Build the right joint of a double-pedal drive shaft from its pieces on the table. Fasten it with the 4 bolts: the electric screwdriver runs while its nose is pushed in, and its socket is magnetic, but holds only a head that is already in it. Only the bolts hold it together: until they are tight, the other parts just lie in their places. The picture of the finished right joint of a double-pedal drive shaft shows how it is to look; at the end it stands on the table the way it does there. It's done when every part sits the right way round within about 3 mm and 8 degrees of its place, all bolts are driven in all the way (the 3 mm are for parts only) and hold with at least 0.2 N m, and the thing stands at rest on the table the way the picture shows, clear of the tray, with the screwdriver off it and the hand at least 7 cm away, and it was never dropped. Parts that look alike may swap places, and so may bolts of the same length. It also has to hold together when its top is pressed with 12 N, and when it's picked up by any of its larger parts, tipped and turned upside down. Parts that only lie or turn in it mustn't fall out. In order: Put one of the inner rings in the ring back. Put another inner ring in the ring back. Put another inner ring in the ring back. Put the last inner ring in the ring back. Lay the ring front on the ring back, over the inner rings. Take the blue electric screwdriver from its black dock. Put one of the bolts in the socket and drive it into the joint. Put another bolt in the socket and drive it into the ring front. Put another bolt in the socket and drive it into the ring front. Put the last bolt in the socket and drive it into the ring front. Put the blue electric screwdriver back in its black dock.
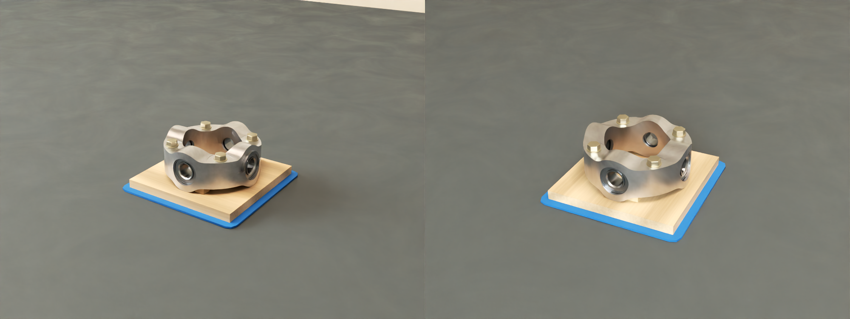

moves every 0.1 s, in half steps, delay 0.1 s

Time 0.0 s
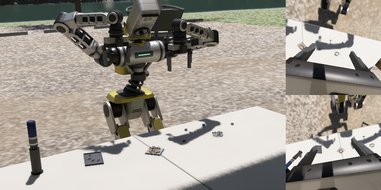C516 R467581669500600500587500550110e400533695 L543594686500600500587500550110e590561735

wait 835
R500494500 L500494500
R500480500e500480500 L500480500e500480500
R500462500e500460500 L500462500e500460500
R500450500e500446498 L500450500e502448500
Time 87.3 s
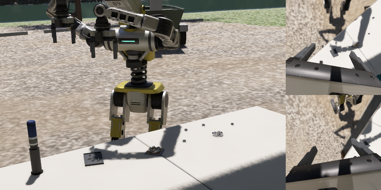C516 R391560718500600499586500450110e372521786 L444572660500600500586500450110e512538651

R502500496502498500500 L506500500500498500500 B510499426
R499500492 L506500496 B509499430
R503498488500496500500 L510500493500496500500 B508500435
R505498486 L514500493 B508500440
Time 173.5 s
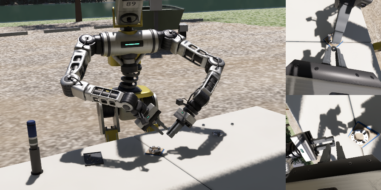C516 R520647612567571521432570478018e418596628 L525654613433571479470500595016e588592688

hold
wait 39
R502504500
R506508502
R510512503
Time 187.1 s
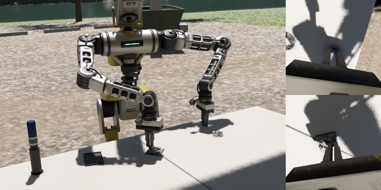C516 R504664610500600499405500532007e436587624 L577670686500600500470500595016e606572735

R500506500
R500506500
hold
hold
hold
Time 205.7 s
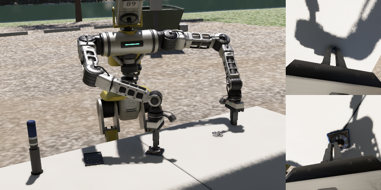C516 R511665613500600500468500405007e444585625 L615670687500600500470500595015e606568741

hold
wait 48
L500498500
R498504498 L500492500
R498502498 L498480496
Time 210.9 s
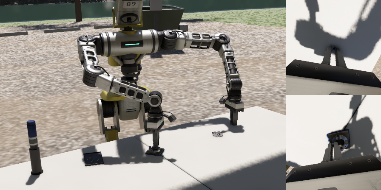C516 R511665613500600500468500405007e444585625 L614670687500600500470500595015e606568742

L492468493500500502500
L479462481498500506500
R498500498500500500515 L462462464497500510500
R498500498500500500508 L445468449495500514500
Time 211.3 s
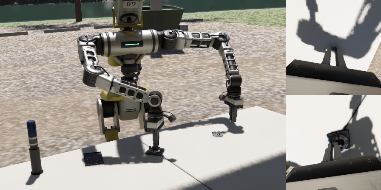C516 R511665613500600500468500405007e443585625 L611663684498600499470500595015e605567743

L432474440495500518500e504504472
R500496502 L426478439493500520500
R500492502 L424478439493500520500
R500484502502504498500 L422476437493500520500e504510462
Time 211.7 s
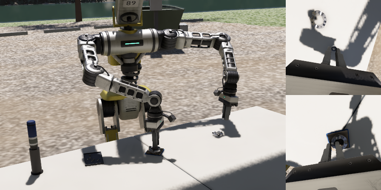C516 R510665613500600500468500405015e443584625 L594657670482598495470500595015e606568736

R502472500504510494500 L422472433493500520500
R504468498509520485504 L420474433493500520500
R508466496515532477500 L416478433493500520500
R512466497520544469500 L418484433493500520500e498514444
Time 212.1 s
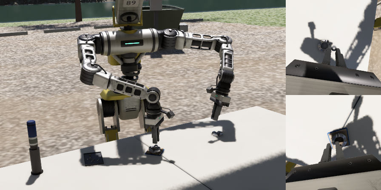C516 R511659613508600504458507410019e437583623 L579652657470595491470500595015e606571726

R516466499526550462500 L421490431493500520500
R516468497532554462500 L423492429493500520500
R516468495536552464500 L420496433493498520500
R514472497538550466503 L420500435491498521500
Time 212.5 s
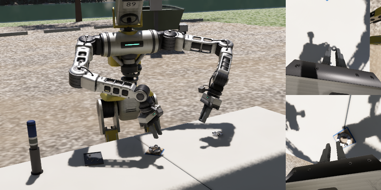C516 R514651612542589516432542440019e424588624 L559649641454588486470499595015e604576713

R516472497538546468500 L422502433491500521500
R518480497534538472497 L421500431493500520500
R518490499527528478500 L418496431493500520500
R516498501517516487500 L418498433493500518500e466526440
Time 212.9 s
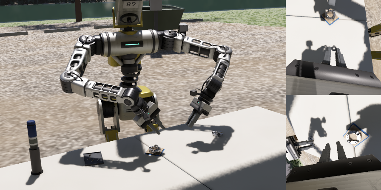C516 R517647612563575521431566471018e417594627 L544649628442580483470499595015e599583700

R512504501508508494500 L422504441493500516500
R508506501 L435510452495498512500
L450516465497498510500
L466514476
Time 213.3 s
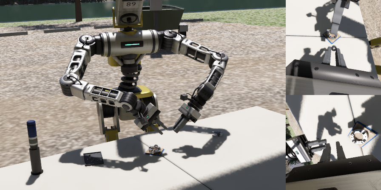C516 R520647612567571521432571479018e417596628 L527651615433571479469499595015e591588690

L481512489
L492508497
hold
hold
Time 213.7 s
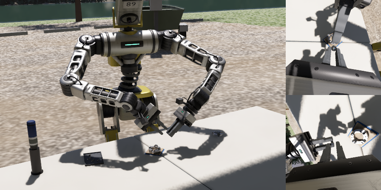C516 R520647612567571521432570478018e417596628 L524653614433571479469499595015e589590688

L500500500
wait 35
R502500500
R504502502
R506506502
R508510503
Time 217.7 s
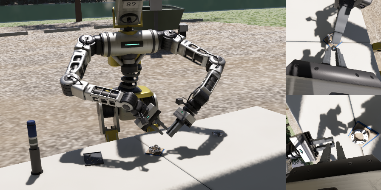C516 R520647612567571521432570478018e418596628 L524653614433571479469500595015e589590688

R510512505
R510512505
R508510503
R506506502
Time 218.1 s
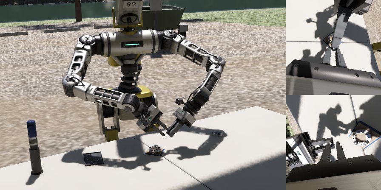C516 R523650613567571521432570478018e420597628 L524653614433571479469500595015e589590688

R504502502
hold
R502500500
R500500500500500500482
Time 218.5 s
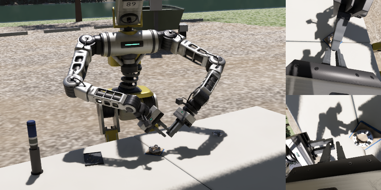C516 R523651613567571521432570478018e421597628 L524653614433571479469500595015e589590688

hold
hold
hold
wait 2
R500500498
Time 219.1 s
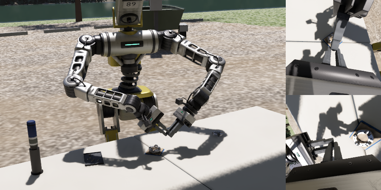C516 R523650613567571521433571478007e421597628 L524653614433571479469500595015e589590688

hold
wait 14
L500500500500500500514
L500500500500500500513
hold
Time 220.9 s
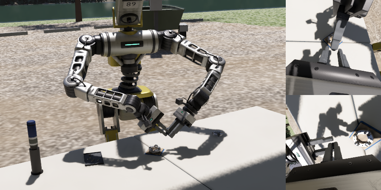C516 R523651613567571521432570478007e421597628 L524653614433571479469500595028e589590688

hold
L502500502
L508500503
L518500507500500500503
L531498516502498496500
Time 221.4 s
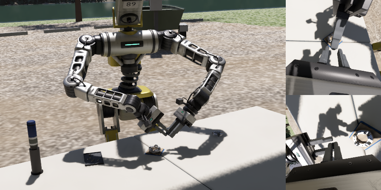C516 R523651613567571521432570478007e421597628 L526653614433571479469500595030e590590689

R498500500500498500500 L546496527507494492508
R496502498496494504500 L560492536513490485500
R492504495489488509500 L573492547517486479511
R485506491479478515500 L584490555520482475500
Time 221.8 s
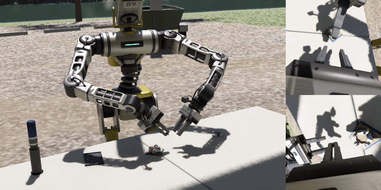C516 R523651613565573522432569475007e421596628 L537652621440578480464496593050e596583696

R479512489471470522500e521464483 L588492559522480473509
R475514486466464528500 L586494557522480473500
R473514482464458530500 L584500557522480471505
R471514480466454532500 L584506555520478471500e516468531
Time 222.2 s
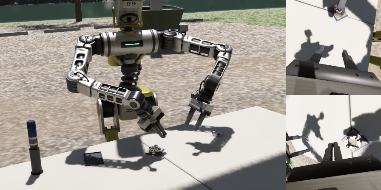C516 R518653610546587517431547445007e427588624 L555650633460591486449491586065e602575705

R469512478468454534500 L583512553518478471504
R467510480472452536500 L586520555516478471500
R469512482476454534500 L583526553516478471503
R475516484480458531500 L577528549514480473500
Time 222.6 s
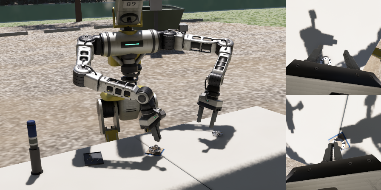C516 R511656606518598508448516416007e436582623 L574654645483598493434494574072e605571712

R479520483484466525500 L567528540511484477500
R487520487489478517500 L550530529509488483500
R494518492495488510500 L531526516505492488500
R496516498498494504500 L512522507
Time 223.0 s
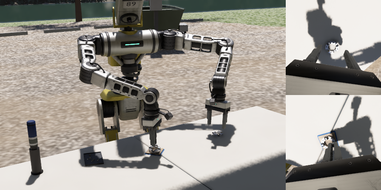C516 R507660603501600500467500406007e442582623 L587660652499600499425499566071e605572714

R496512500 L502516504502500498504
hold
L500502498500500500497
hold
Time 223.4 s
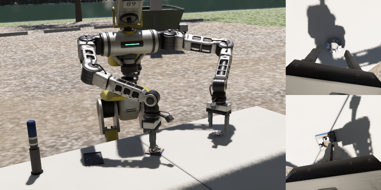C516 R507662602500600499468499405007e442583624 L588663653500600500425500566072e605572713

hold
hold
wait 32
R500502500 L498504502
R502506500 L496510502
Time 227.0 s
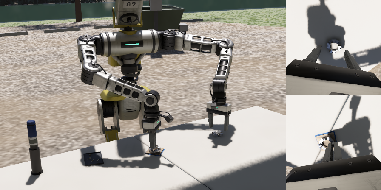C516 R507662603500600499468499405007e442583624 L587663653500600500425500566072e605573713

R502510500 L494518502
R502512500 L496524500
R502512502 L496524500
R500508504 L498520500
